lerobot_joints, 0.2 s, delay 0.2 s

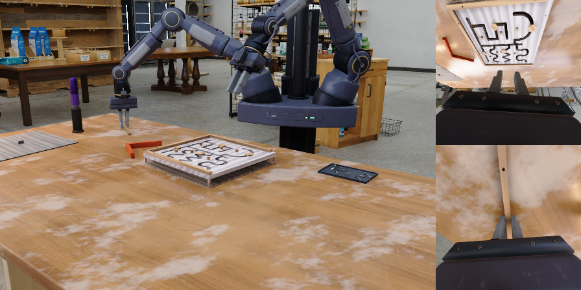R joints 80 43 0 70 -4 47 -113, 150 -726 15, 0 0 -100, 57 -82 0, 13. L joints -58 48 -23 88 3 26 -1, 496 -169 236, 42 -35 -84, 64 77 0, 26. Torso joints 506. Base. Camera 1791 104 431, -93 -23 -27, -24 97 0
{"right_j1.pos": 79.9, "right_j2.pos": 42.9, "right_j3.pos": -0.4, "right_j4.pos": 70.2, "right_j5.pos": -4.3, "right_j6.pos": 47.1, "right_j7.pos": -112.7, "right_grip.pos": 11, "left_j1.pos": -57.9, "left_j2.pos": 47.8, "left_j3.pos": -23.0, "left_j4.pos": 88.4, "left_j5.pos": 3.1, "left_j6.pos": 26.4, "left_j7.pos": -1.5, "left_grip.pos": 23, "t1.pos": 505.7, "forward.pos": 0.0, "left.pos": 0.0, "turn_left.pos": 0.0}

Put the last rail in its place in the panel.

{"right_j1.pos": 79.7, "right_j2.pos": 41.8, "right_j3.pos": -0.4, "right_j4.pos": 70.7, "right_j5.pos": -4.4, "right_j6.pos": 47.7, "right_j7.pos": -112.6, "right_grip.pos": 0, "left_j1.pos": -55.8, "left_j2.pos": 47.3, "left_j3.pos": -21.7, "left_j4.pos": 88.2, "left_j5.pos": 2.8, "left_j6.pos": 26.9, "left_j7.pos": -3.9, "left_grip.pos": 23, "t1.pos": 505.8, "forward.pos": 0.0, "left.pos": 0.0, "turn_left.pos": 0.0}
